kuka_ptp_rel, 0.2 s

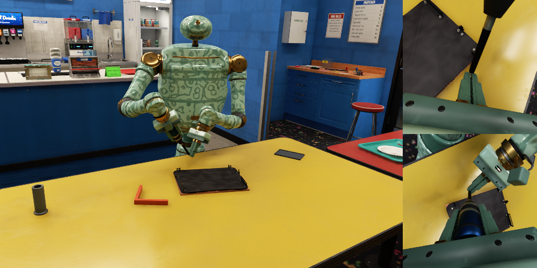R joints 51 27 -34 84 133 -137 -88, 471 -149 194, -30 50 -81, 8 86 50, 36. L joints 25 3 -48 101 47 -96 -154, 418 -69 84, 30 -42 -86, -82 -57 -1, 2. Torso joints 354. Base. Camera 1896 -332 661, -93 19 -30, 19 98 3

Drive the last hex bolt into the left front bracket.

R: PTP_REL {A1 -0.19, A2 0.03, A3 -0.21, A4 0.39, A5 -0.75, A6 0.76, A7 1.31}
R: GRIP(0.0)
L: GRIP(0.2)
